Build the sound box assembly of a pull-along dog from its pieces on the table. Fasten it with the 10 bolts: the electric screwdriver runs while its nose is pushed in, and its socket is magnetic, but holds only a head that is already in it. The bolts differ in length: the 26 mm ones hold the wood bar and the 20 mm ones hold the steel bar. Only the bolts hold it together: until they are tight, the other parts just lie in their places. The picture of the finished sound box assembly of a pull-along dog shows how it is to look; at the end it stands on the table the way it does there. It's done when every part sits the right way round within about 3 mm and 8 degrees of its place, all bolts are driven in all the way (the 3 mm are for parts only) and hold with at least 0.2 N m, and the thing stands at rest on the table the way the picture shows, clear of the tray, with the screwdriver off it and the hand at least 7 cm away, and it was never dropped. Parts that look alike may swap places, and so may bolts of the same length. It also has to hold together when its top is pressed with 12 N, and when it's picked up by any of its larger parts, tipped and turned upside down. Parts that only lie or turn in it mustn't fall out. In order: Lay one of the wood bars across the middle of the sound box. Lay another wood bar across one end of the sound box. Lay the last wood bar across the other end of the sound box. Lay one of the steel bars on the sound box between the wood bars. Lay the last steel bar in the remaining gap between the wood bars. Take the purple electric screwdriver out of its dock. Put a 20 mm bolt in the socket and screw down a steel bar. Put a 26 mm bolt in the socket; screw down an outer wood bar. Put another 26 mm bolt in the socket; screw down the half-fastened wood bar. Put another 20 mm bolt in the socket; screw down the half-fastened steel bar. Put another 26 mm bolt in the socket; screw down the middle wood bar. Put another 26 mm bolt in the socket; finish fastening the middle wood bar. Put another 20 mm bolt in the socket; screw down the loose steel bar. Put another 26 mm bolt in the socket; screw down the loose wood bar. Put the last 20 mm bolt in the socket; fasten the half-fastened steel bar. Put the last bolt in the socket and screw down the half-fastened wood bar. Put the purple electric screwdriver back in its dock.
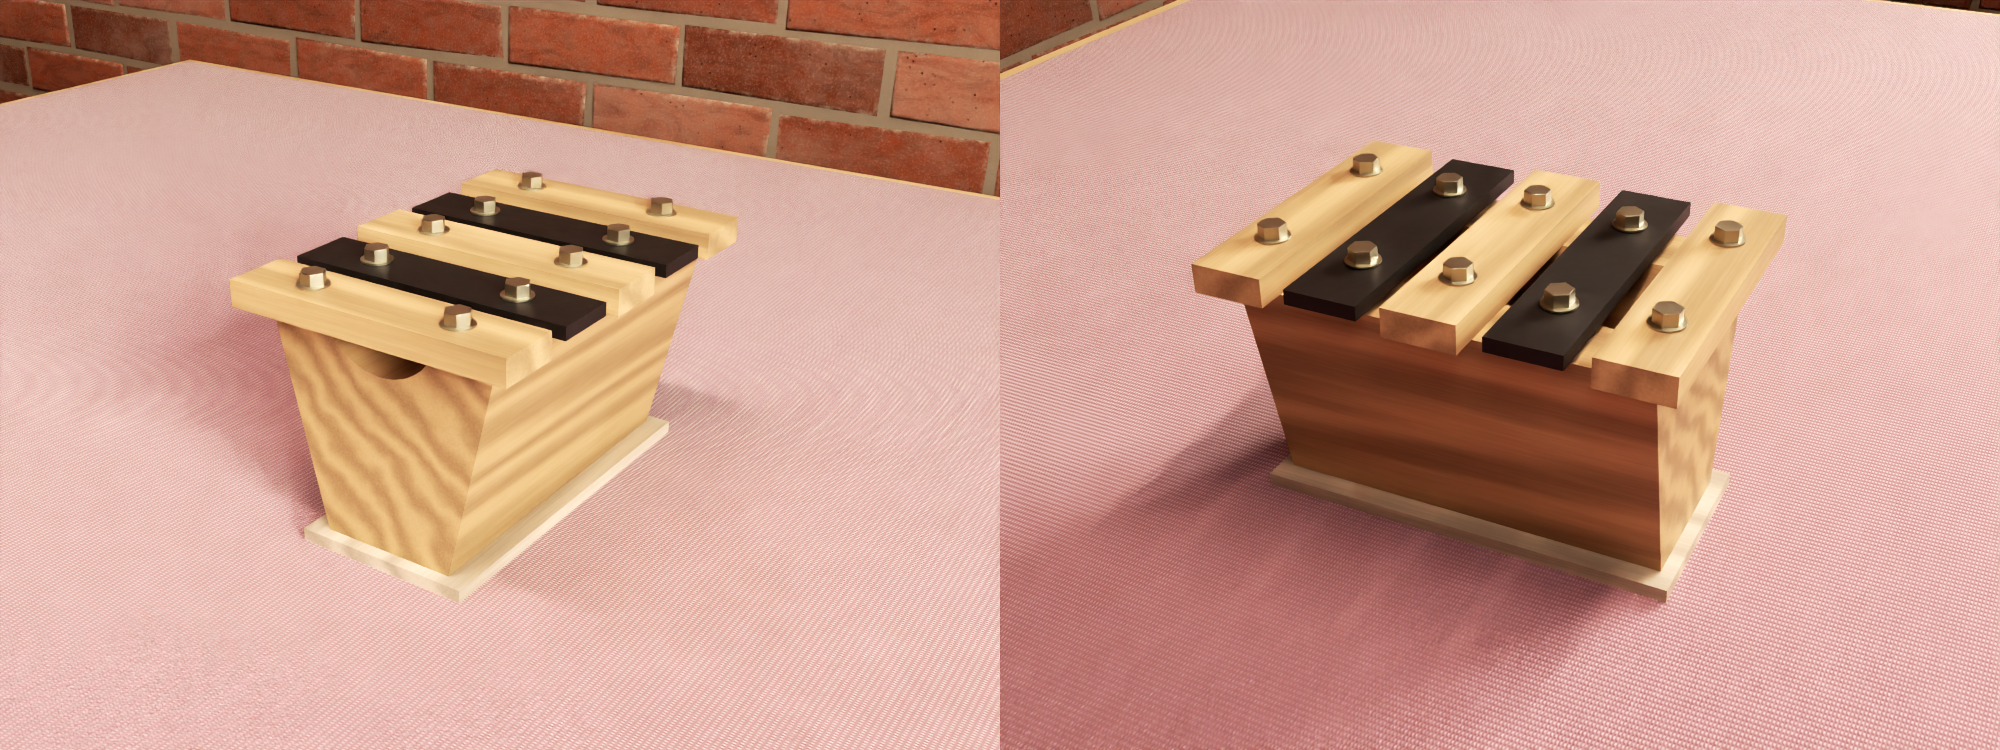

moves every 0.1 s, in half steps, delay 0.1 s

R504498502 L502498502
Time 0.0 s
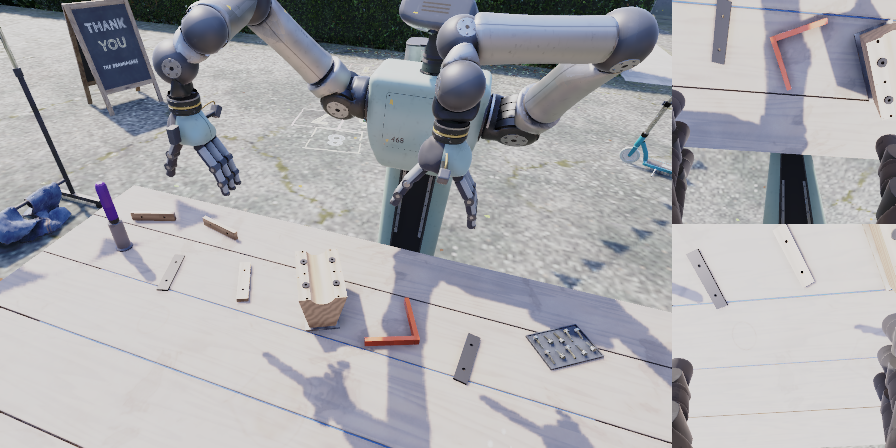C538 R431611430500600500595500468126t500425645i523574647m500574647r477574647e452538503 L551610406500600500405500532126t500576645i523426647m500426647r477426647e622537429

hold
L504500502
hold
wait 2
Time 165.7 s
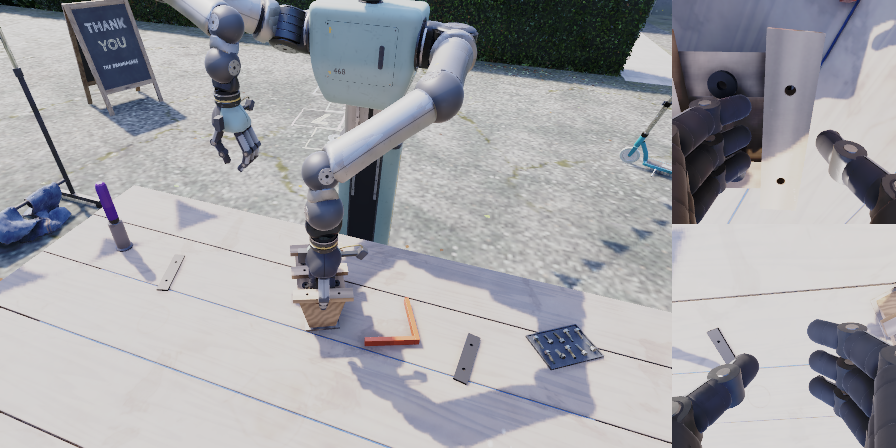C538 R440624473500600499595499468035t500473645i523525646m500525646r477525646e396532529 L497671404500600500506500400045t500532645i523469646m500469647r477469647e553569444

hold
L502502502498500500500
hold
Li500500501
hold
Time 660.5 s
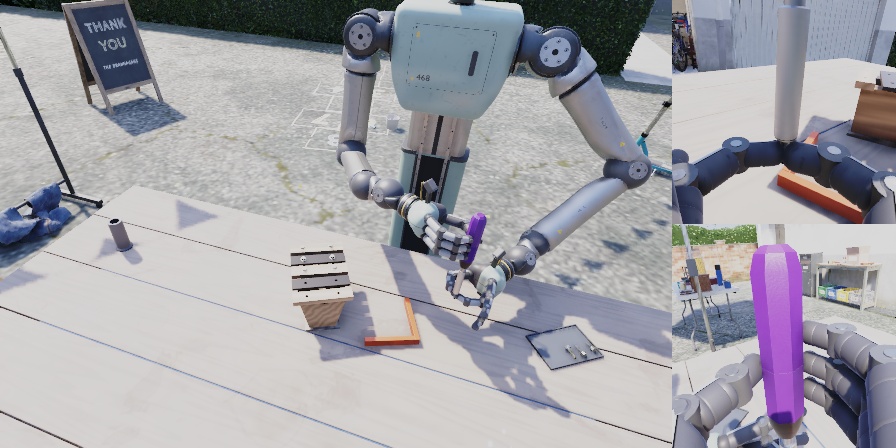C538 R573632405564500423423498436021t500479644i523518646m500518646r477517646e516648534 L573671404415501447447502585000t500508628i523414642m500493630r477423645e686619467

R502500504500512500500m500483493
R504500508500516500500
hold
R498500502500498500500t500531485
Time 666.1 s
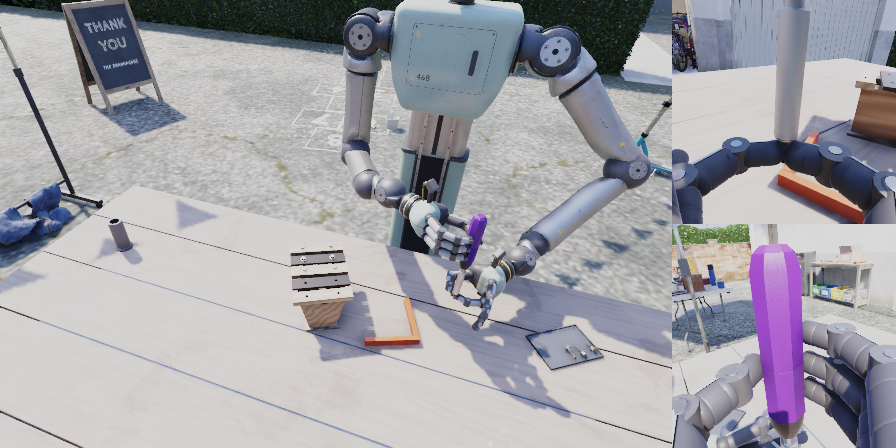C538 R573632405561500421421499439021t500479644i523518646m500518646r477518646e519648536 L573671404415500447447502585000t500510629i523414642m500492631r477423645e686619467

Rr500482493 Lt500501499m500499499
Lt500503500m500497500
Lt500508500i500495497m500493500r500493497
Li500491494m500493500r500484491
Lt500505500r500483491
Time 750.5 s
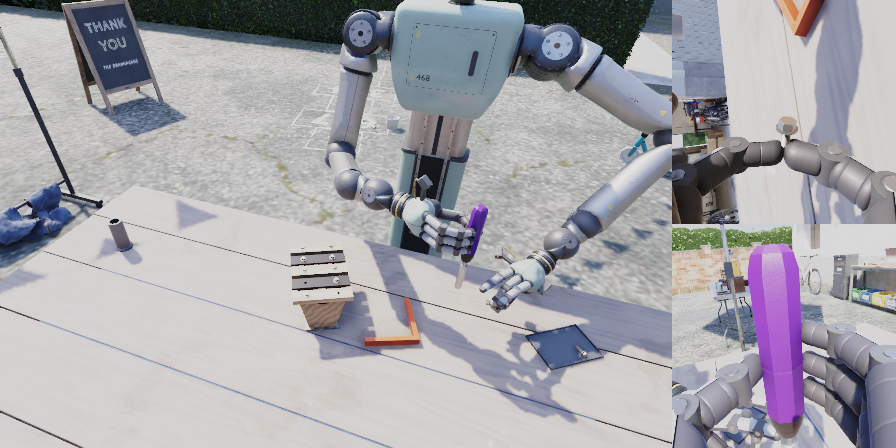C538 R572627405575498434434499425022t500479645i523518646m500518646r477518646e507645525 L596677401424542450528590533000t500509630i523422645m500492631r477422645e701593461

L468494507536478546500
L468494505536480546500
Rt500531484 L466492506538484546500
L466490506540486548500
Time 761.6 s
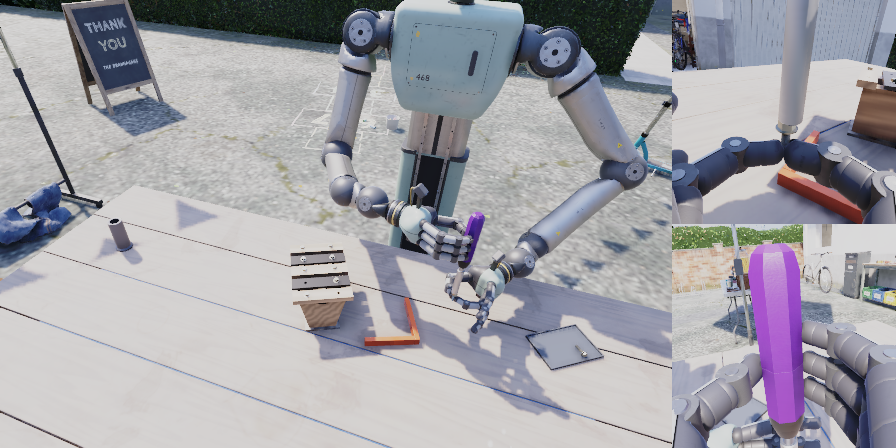C538 R571631405578498437437499422022t500479645i523518646m500518646r477518646e505645523 L573672403415500447447500585000t500509630i523422645m500492631r477422645e685621468

R504498508498518500500
R502494506498514498500
R498496504500510498500
R498498502500500500500
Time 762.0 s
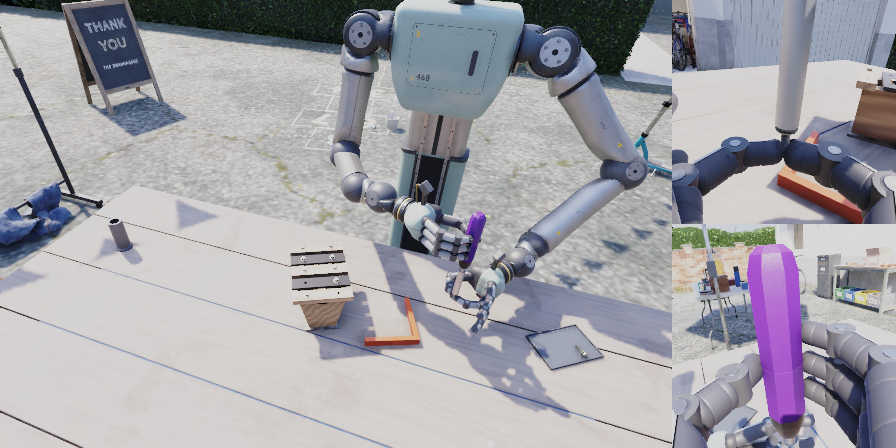C538 R572631405569498428428499431022t500479645i523518646m500518646r477518646e512647530 L573672403415500447447500585000t500509629i523422645m500492631r477422645e685621468

R498500502500490500500
R496500500500486500500
R496500500500486500500
R498498502500490500500m500483494
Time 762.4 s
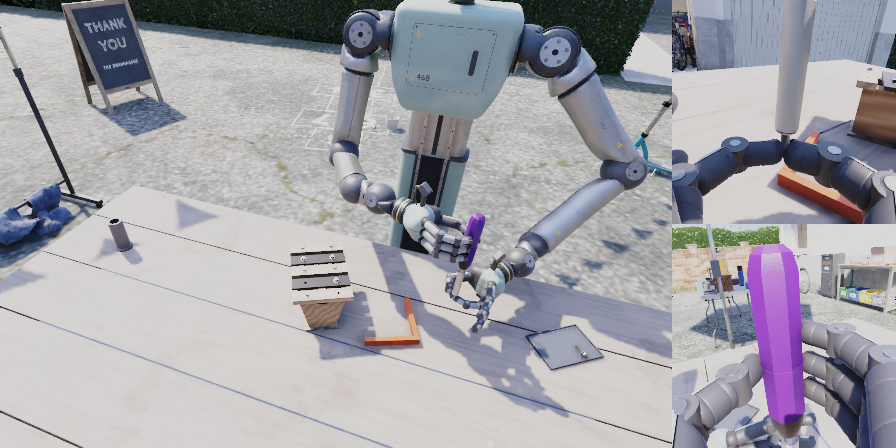C538 R572632405572498431431499428022t500479645i523518646m500518646r477518646e509646528 L573672403415500447447500585000t500509629i523422645m500492631r477422645e685621468

hold
hold
R498496504
Re508502498
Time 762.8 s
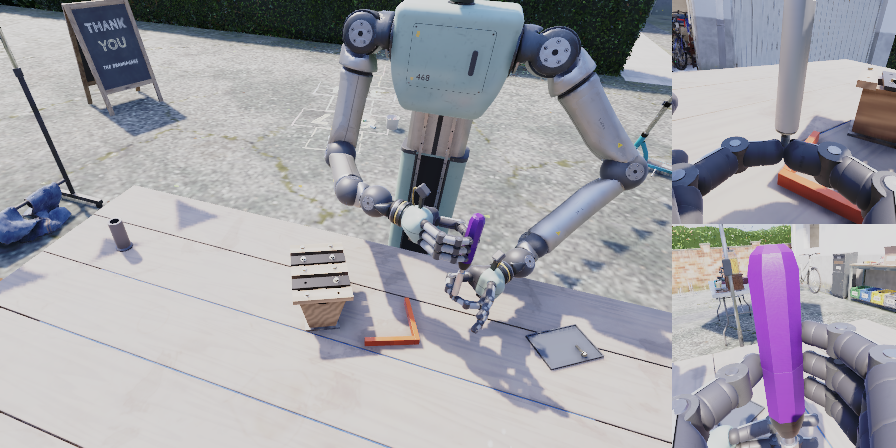C538 R572632405575498434434499425022t500479645i523518646m500518646r477518646e507646526 L573672403415500447447500585000t500509629i523422645m500492631r477422645e685621468

hold
hold
hold
hold
Lm500528477
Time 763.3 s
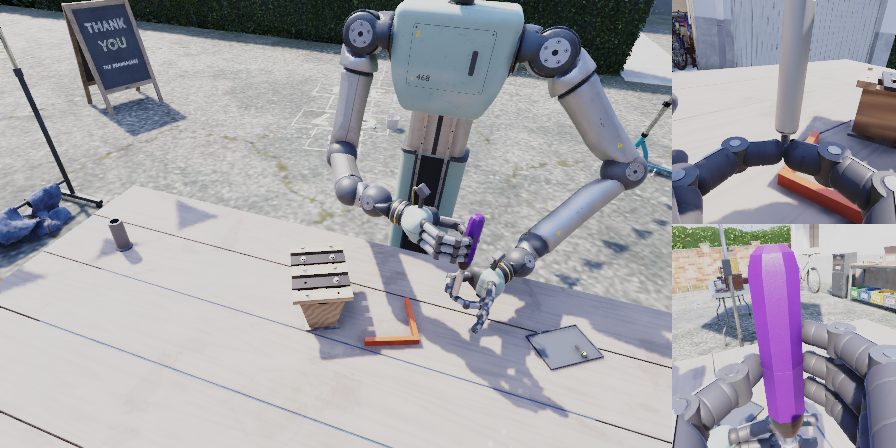C538 R572632405575498434434499425022t500479645i523518646m500518646r477518646e508646526 L573672403415500447447500585000t500509629i523422645m500492631r477422645e685621468

hold
hold
hold
hold
hold
hold
hold
hold
hold
hold
hold
Lt500481484
hold
hold
hold
hold
hold
Lm500528476
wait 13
Lt500485488m500524482
Lt500494496m500510494
Lt500501500m500501500
Lm500499500
Lt500501500
Lt500501500m500498500
Lt500503500i500498499m500497500r500498499
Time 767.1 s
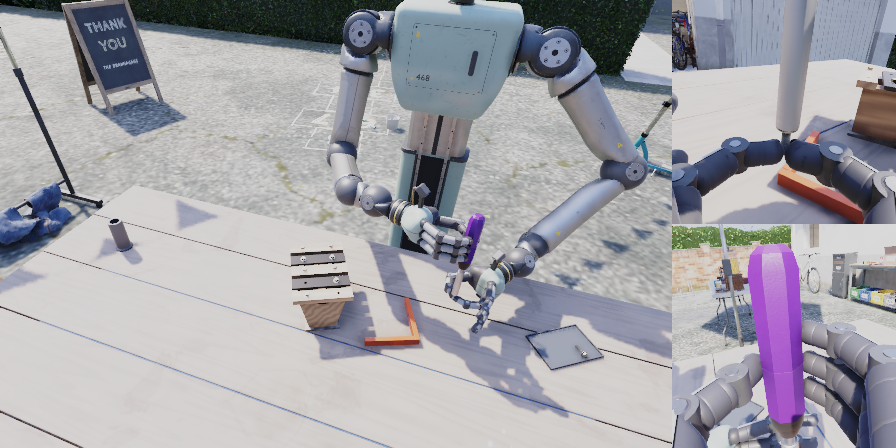C538 R572632405575498434434499425022t500479645i523518646m500518646r477518646e508646526 L573672403415500447447500585001t500510630i523422645m500492631r477422645e685621468

Lt500506500i500492496m500494500r500492496
Lt500507500i500486492m500493500r500484491
Li500486492r500485491
Lt500503499i500487491m500498499r500488492
Li500489492r500491494
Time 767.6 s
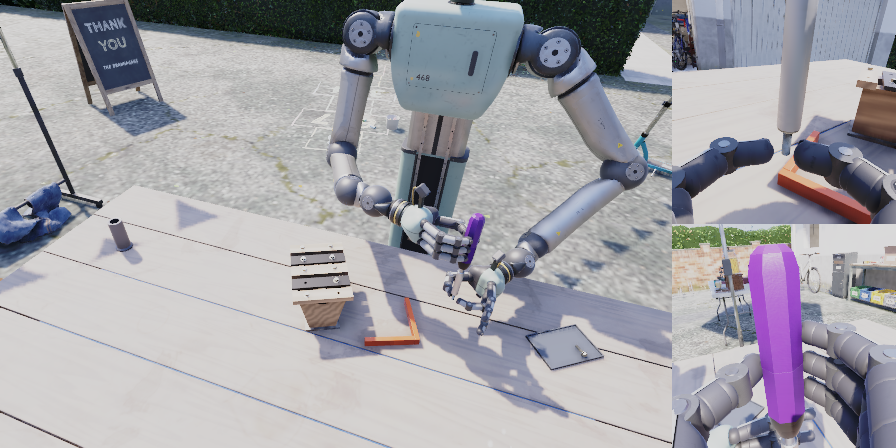C538 R572632405575499434434499425022t500479645i523518646m500518646r477518646e508646526 L573672403415500447447500585014t500516630i523410639m500485631r477409638e685621468

Li500492493
Li500495496r500494496
Li500497497
L500500504
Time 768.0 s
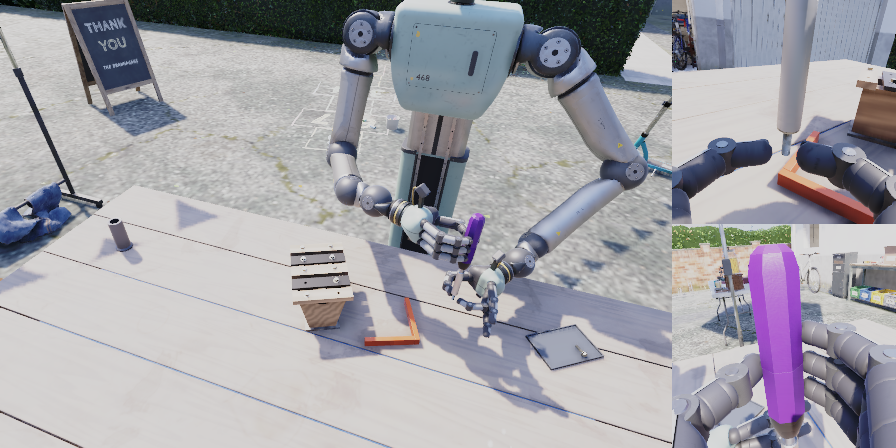C538 R572632405575499434434499425022t500479645i523518646m500518646r477518646e508646526 L573672403415500447447500585015t500517628i523399631m500485630r477399631e685621468

L502500504r500499499
L510498508r500498498
R496496502 L521496515498500496500t500499500m500501500r500498498
R488490503 L535498516497500488500t500495500m500504500
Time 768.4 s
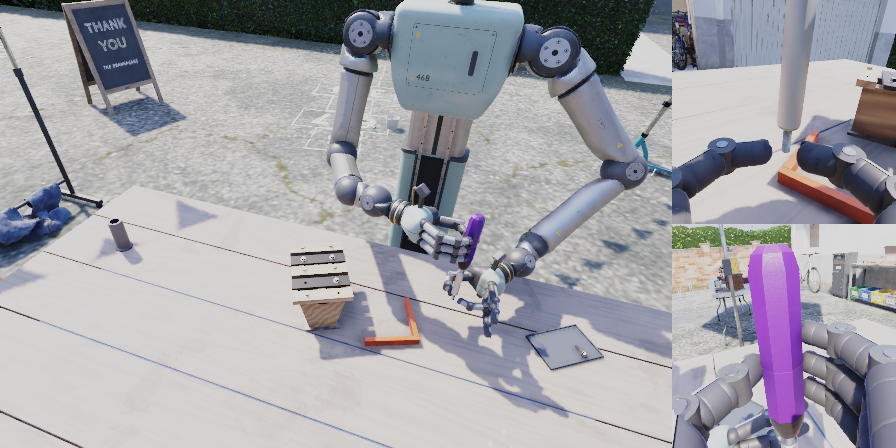C538 R572632405575499434434499425022t500479645i523518646m500518646r477518646e508646526 L574672404415500447447500585015t500517628i523398629m500485630r477399631e686621468

R476482507 L546502512493502480500e534458492
R454470510 L560508503486506463500t500496498i500501501m500506497r500499499
R431460513 L570512493480510449500t500491495i500503503m500515491r500502501
R415454512500498500500 L577514483477514437500t500487492i500506505m500520486r500505504
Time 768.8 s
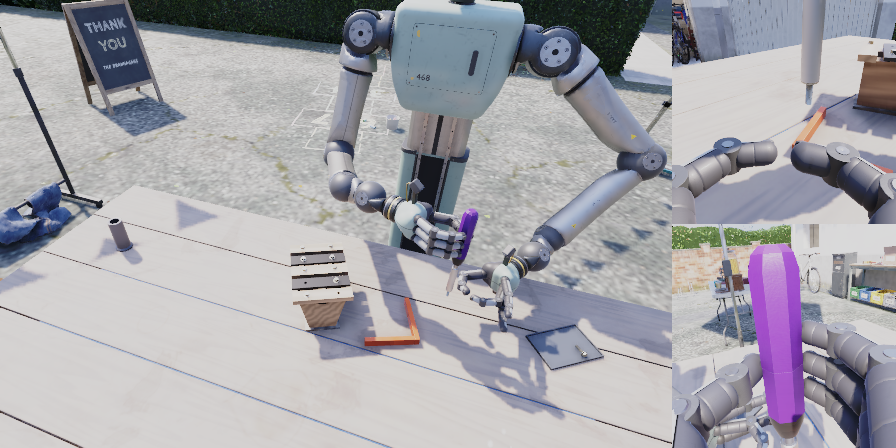C538 R566628406575498434434499425022t500479645i523518646m500518646r477518646e505645526 L584674406415512448450514585007t500513628i523398629m500489630r477400631e694611467

R405450512 L581516478475520431500t500490495i500506505m500514492r500506505
R403458512 L579516477477524431500t500503503i500497498m500494505r500496497
R401466514500498498500 L579516479477530431500
R399478516 L579518479481536433500
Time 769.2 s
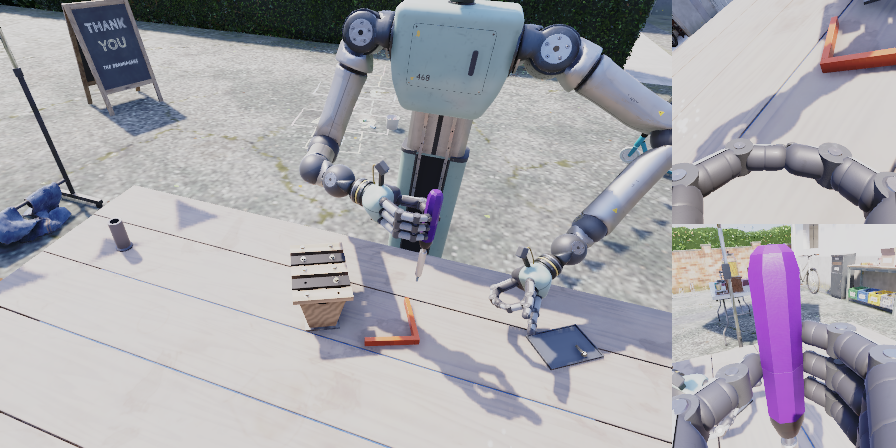C538 R547619408575499434434499425022t500479645i523518646m500518646r477518646e492642527 L602678401422543454477549584000t500509626i523402633m500495627r477406637e703593464

R397490515498498500500 L579518477483538433500r500496496
R393496515 L579516475485544433500r500496496
R397500517500498500500 L575516479491548438500
R395506515 L577516477495550442500r500498498
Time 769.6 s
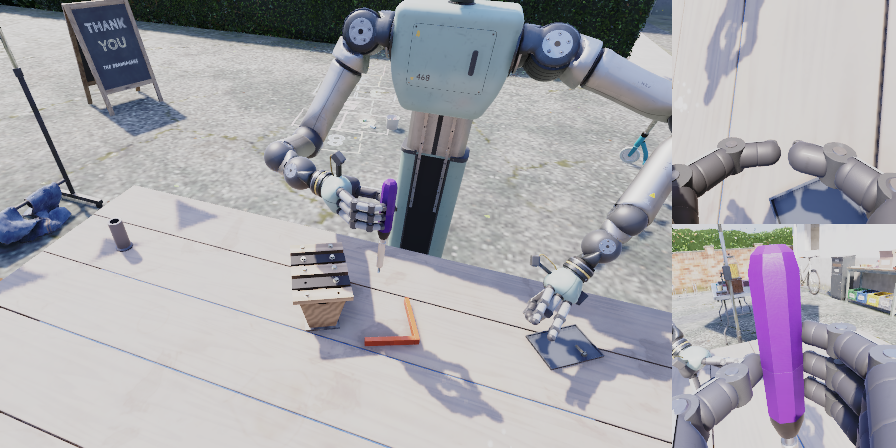C538 R524617411576498435435499424022t500479645i523518646m500518646r477518646e480636529 L620683396440573466529559575004t500512629i523398630m500490630r477402633e706583462

R393514513500498500500 L575516477498554444500
R395520509 L575520475500558446500e460504448
R404526506 L571524473504558448500r500495495
R416526506 L565526475508552454500r500494495
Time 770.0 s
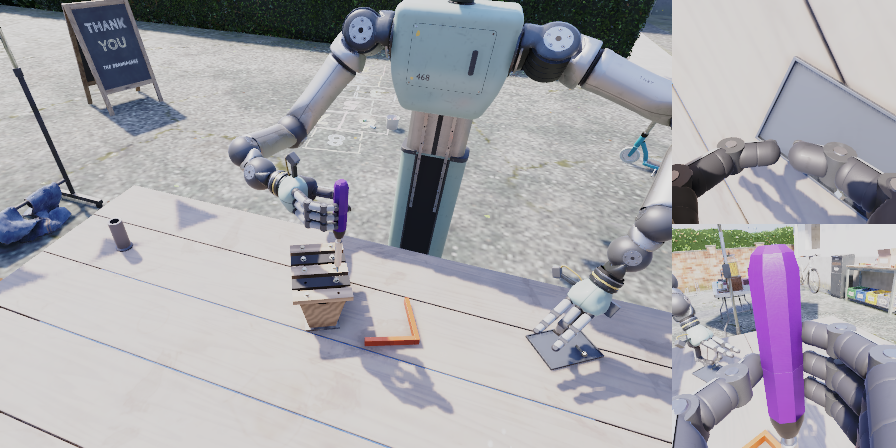C538 R501620414577498436436499423022t500479645i523518646m500518646r477518646e469629530 L638688391465592483577538551005t500512629i523398630m500490630r477403634e701581455

R428528509 L559528479510548462500
R454524508 L541526486507534474500r500496496
R478518507500498500500 L522522495505518484500r500498498
R494512506 L510516500502508492500
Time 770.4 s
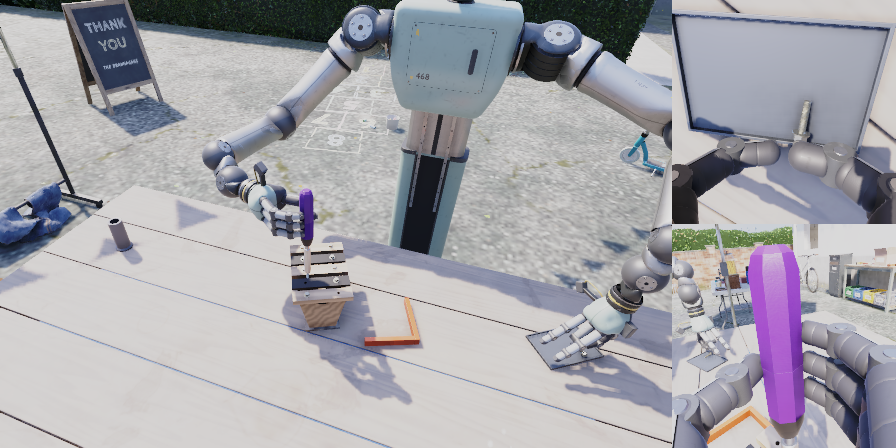C538 R486626414577498436436499423022t500479645i523518646m500518646r477518646e462622529 L651694386488599496597513522005t500512629i523398630m500490630r477399630e692584445

R500504504 L504508502502504496500
hold
hold
R500498502
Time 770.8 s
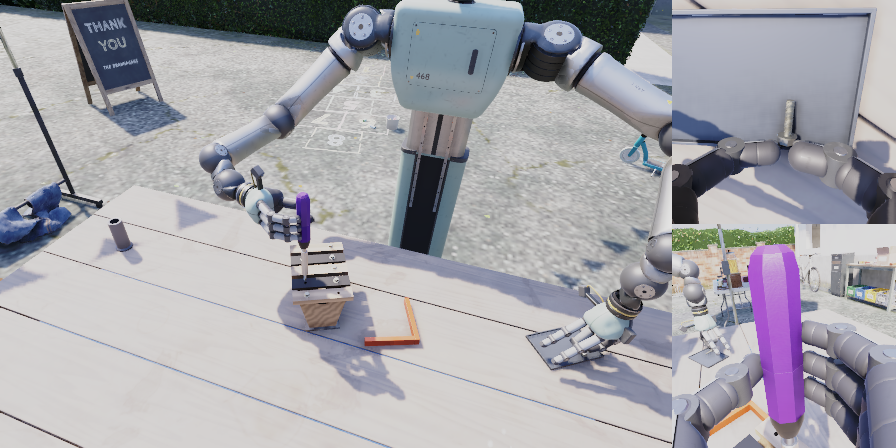C538 R485628415578498437437499422022t500479645i523518646m500518646r477518646e461621528 L652696386492600499598508517005t500512629i523398630m500490630r477398630e689585443

hold
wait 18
R502500502
R502506502
R504512500
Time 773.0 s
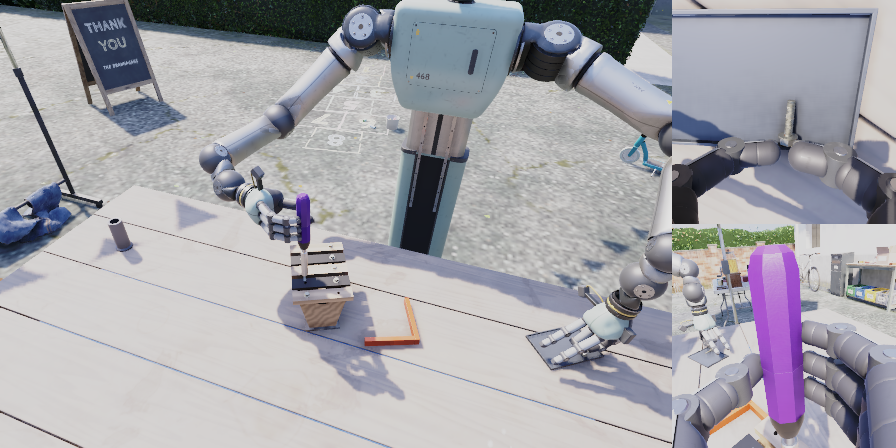C538 R485629415578499437437499422022t500479645i523518646m500518646r477518646e461621528 L652696386492600499598508518005t500512629i523398630m500490630r477398630e689585443

R502512500
R502510502
R500510502
R502512502
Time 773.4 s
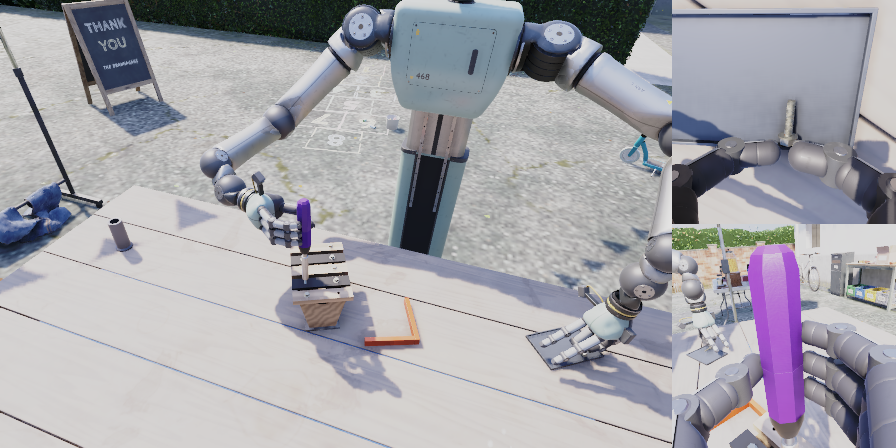C538 R485632415578498437437499422022t500479645i523518646m500518646r477518646e461621527 L652696386492600499598508518005t500512629i523398630m500490630r477398630e689585443

R502512502
R500512502
R500512504
R502512504
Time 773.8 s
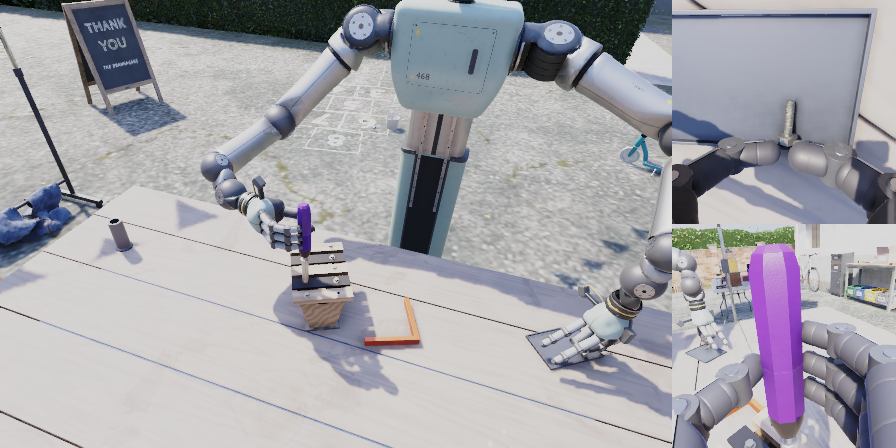C538 R485635414578498437437499422022t500479645i523518646m500518646r477518646e461621527 L652696386492600499598508518005t500512629i523398630m500490630r477398630e689585443

hold
R502510502t500531485
R500510504
hold
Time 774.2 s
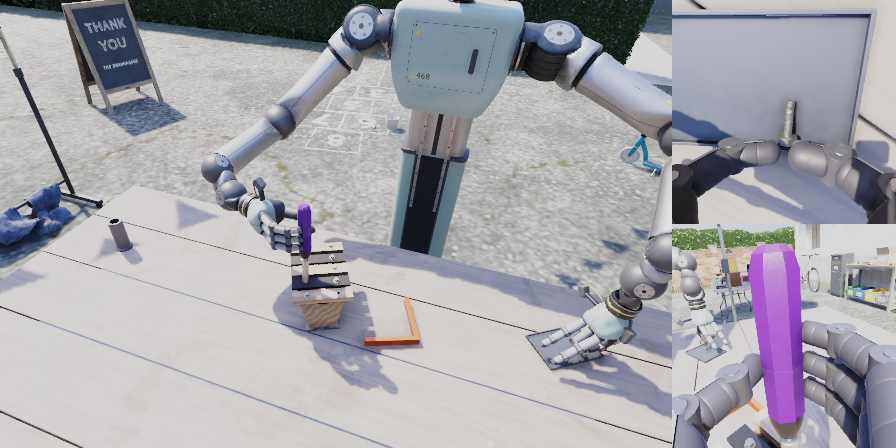C538 R485635414578498437437499422022t500479645i523518646m500518646r477518646e461621526 L652696386492600499598508518005t500512629i523398630m500490630r477398630e689586443

R498510504
hold
R502508502
hold
